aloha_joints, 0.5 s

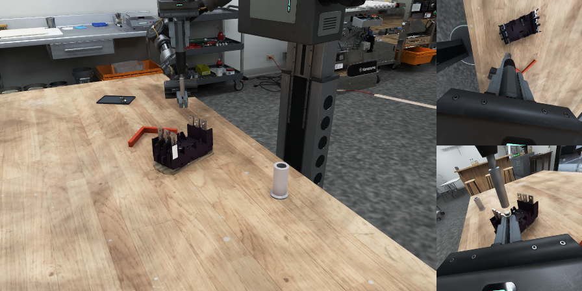R joints 46 39 -92 109 12 -9 -129, 501 -22 142, 48 85 -21, 87 -50 -1, 5. L joints 120 -4 -110 86 -70 31 68, 509 -12 337, 0 0 -100, 92 -39 0, 29. Torso joints 764. Base. Camera 1113 913 540, -56 -70 -44, -78 63 -1
[2.088, -0.066, -1.920, 1.507, -1.218, 0.539, 1.179, 0.26, 0.811, 0.689, -1.600, 1.904, 0.217, -0.164, -2.257, 0.04, 0.764, 0.000, 0.000, 0.000]

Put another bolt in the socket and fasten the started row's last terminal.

[2.089, -0.064, -1.919, 1.509, -1.218, 0.540, 1.178, 0.00, 0.820, 0.667, -1.607, 1.886, 0.219, -0.173, -2.251, 0.00, 0.764, 0.000, 0.000, 0.000]
